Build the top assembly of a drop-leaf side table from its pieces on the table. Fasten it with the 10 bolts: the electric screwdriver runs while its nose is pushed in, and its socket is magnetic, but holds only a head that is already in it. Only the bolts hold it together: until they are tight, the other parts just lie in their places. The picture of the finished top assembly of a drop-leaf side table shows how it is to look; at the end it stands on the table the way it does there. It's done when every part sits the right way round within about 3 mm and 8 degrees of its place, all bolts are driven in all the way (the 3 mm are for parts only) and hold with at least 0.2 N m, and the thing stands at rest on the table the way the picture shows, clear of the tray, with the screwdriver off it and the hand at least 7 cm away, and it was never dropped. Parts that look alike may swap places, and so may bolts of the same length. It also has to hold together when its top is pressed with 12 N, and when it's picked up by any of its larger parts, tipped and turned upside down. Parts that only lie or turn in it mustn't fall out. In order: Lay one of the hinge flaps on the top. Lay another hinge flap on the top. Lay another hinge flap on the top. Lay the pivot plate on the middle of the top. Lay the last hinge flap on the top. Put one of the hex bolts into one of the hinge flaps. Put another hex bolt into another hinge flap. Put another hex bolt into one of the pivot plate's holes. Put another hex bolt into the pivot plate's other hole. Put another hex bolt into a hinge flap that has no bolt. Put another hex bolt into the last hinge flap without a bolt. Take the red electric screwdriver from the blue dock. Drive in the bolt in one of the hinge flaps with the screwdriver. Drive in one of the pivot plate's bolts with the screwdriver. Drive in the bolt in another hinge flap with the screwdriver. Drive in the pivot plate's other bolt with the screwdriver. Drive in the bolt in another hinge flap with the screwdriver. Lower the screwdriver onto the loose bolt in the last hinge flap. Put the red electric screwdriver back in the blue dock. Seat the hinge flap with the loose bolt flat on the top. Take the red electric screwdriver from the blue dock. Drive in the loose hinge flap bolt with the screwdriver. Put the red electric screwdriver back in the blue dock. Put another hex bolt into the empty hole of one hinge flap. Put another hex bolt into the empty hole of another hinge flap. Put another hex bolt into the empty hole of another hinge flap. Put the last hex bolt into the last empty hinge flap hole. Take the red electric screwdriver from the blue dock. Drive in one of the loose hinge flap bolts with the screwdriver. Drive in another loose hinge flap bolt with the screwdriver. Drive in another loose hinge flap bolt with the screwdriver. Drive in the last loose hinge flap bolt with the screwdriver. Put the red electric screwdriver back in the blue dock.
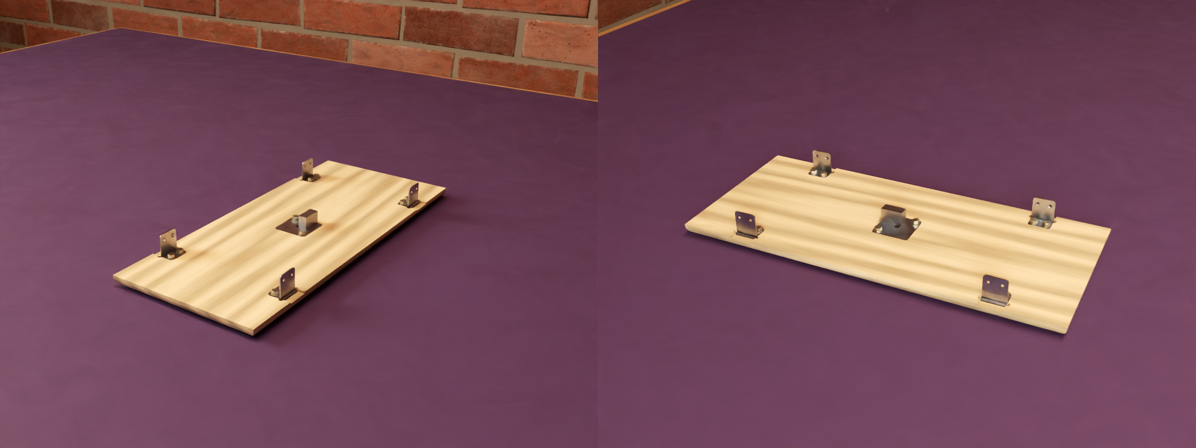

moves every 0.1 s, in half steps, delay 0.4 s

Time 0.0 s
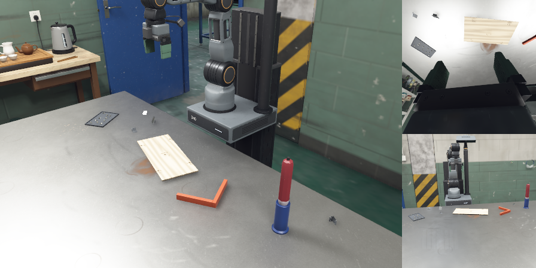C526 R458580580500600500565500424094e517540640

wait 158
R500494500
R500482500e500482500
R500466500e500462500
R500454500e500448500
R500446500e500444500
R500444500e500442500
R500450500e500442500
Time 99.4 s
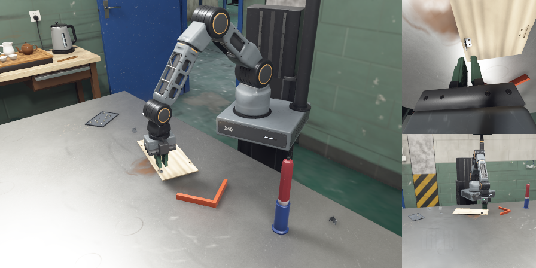C526 R463657512500600501590499543011e507545550

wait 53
R500496500
R500488500
R503474500
R507454498500502500500
R522446492500504500515
R551454482500510500500
R574468473500516500500
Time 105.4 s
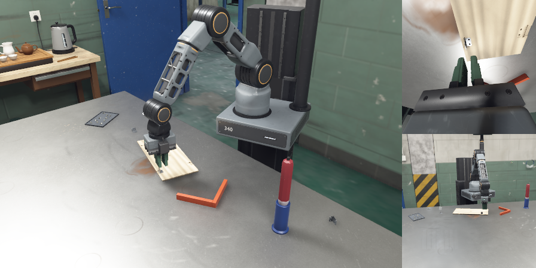C526 R463656512500600500590500543011e507545550

R584478468500518500500
R589482464500518500500
R589484462501518498500
R591482459500518497500
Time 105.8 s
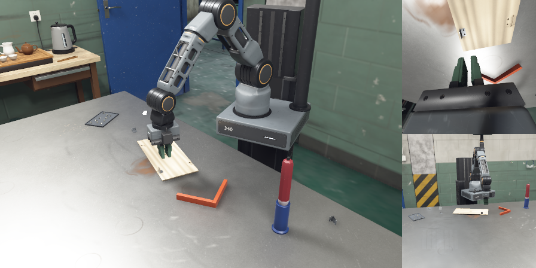C526 R471646509500600500592500538015e517537553

R591484461498518499500
R593486463500518500500
R593486463500520500500
R591486461500520497500
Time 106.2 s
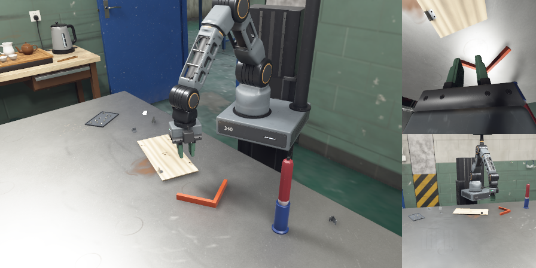C526 R490642501500600501597500525026e527533552

R593486460500518497500
R590488460500518500500
R591488461500518500500
R591486461498518499500
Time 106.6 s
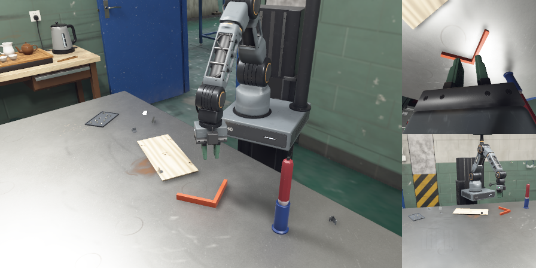C526 R507639494499600501599501513026e534532551

R589484464498518499500
R588482466501518498500
R588480466501518498500
R588482466498518499500
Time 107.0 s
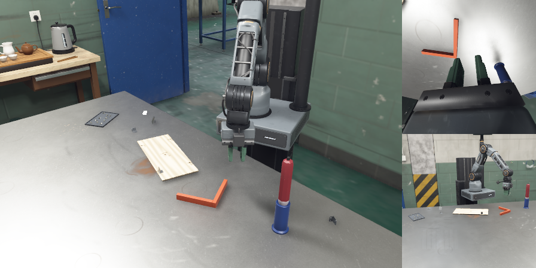C526 R527636486499600501600501499026e542531549

R589484464498518499500
R591484461498518499500
R591484461500518500500
R591484461500518500500
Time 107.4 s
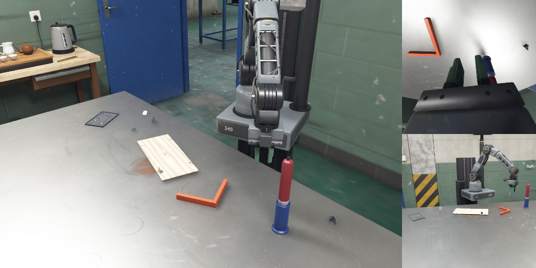C526 R547632478499600501599501485026e549532547

R593484460501520498500
R590484460500520497500
R589484464498518499500
R586488468500516500500
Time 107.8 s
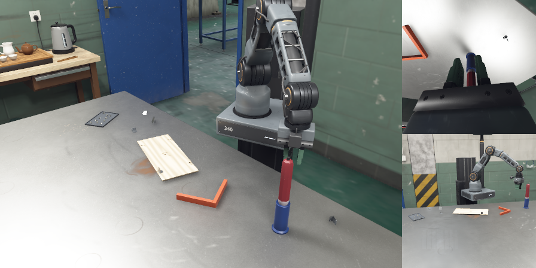C526 R569628469499600500595501470026e558537541

R580500465500516500500
R559518469498516499500
R529538477498512499500
R504550485
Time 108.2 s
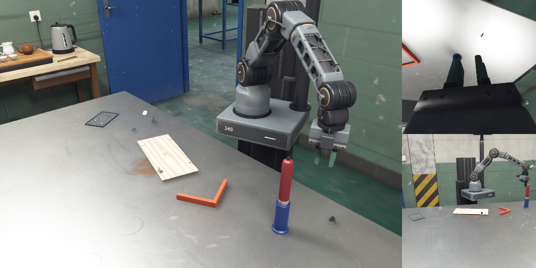C526 R588624461499600500590501457026e567544535

R486554491
R478554495
R478550498
R484542497
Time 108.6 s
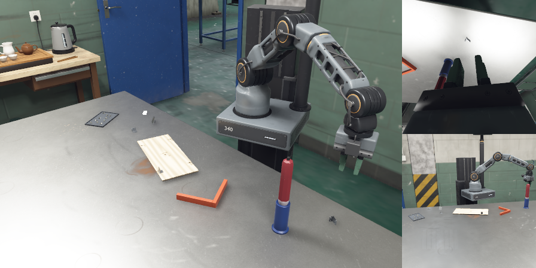C526 R599630455499600500585501448026e572551529

R488528498
R493516499
hold
hold
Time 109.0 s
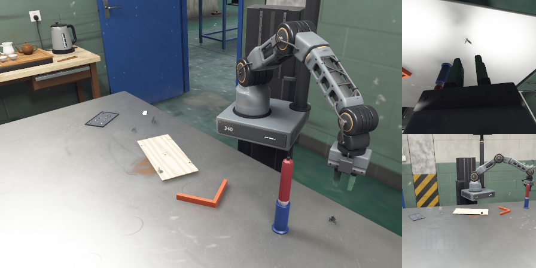C526 R596640454499600500585501448026e571554527

hold
hold
hold
hold
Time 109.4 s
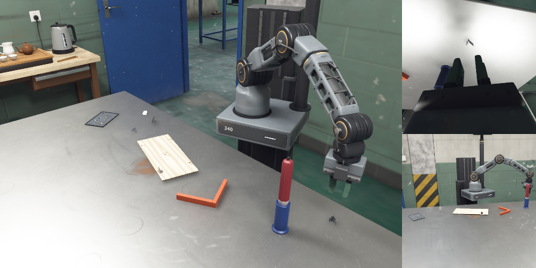C526 R594644454500600500585500448026e570556525

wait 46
R500500500500500500495
R498504499500496500500
R498510496500488500500
R499522489500476500505
R500532484500464500500
R500544482500452500500
R500548482500444500500
R500546482500446500500
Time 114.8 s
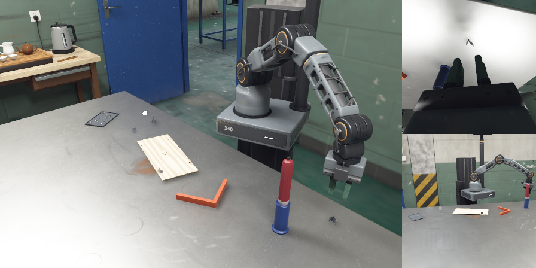C526 R594645454499600500588501452026e570556525

R500542484500452500500
R499530489498464499500
R501518493498478499500
R501508496500490500500
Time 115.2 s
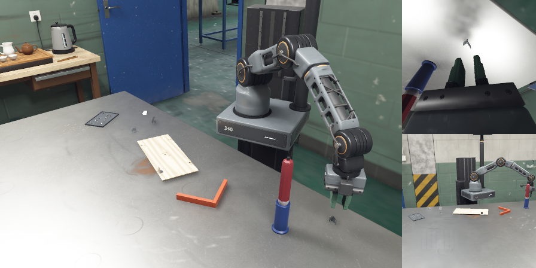C526 R594655450499600501599501489021e571566520

hold
hold
hold
hold
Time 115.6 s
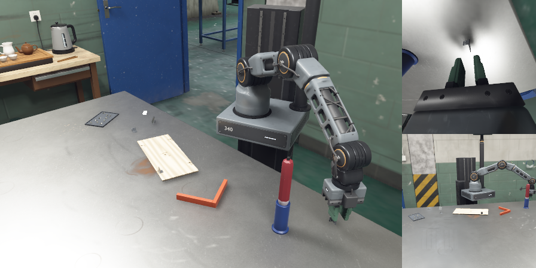C526 R594661447500600500599500512021e572570518

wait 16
R500502503500498500500
R501508508500496500500
R500518516500492500500
R497534523500488500500
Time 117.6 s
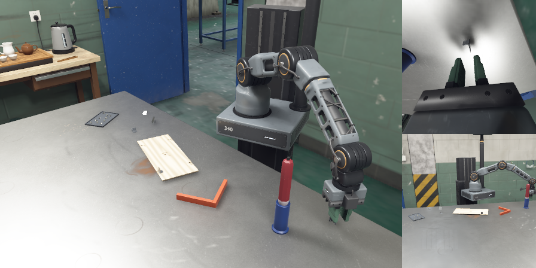C526 R594661447500600500599500512021e572570518

R495542525500486500500
R499534517
R501522506
R500512503
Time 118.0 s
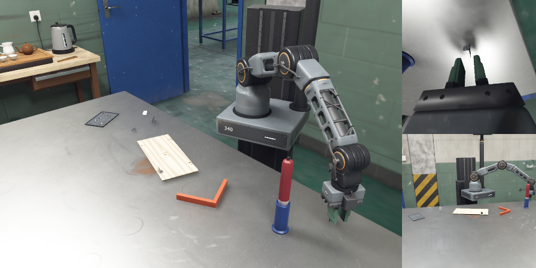C526 R594664449500600500599500517021e572570518

R499506502
hold
R500500500500498500500
R500500500500498500497
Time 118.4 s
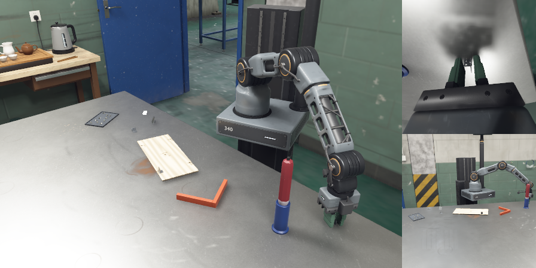C526 R593671452500600501598500522021e572571518

R500500500500500500496
R500500500500500500508
hold
hold
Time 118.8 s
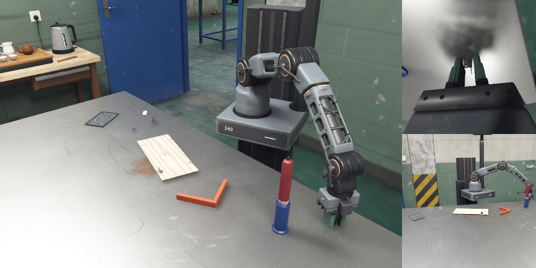C526 R593671452500600500597500522021e572571518

hold
hold
R500500500500500500508
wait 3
R500500500500500500497
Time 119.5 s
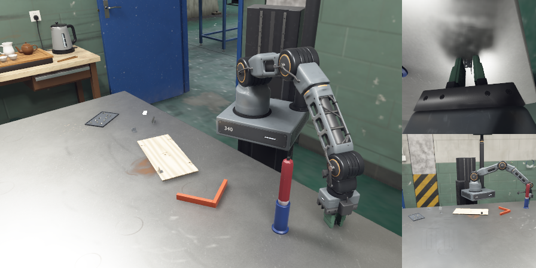C526 R593671452500600500597500522018e572571518

hold
R500500500500500500497
hold
hold
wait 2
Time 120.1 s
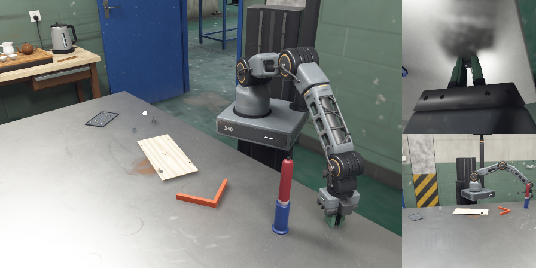C526 R593671452500600500597500522014e573571518

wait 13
R500496500
R500488500
R508478499500510500500
R523472498500526500500
R537476496500544500500
R545488496500556500500
R545504496500554500500
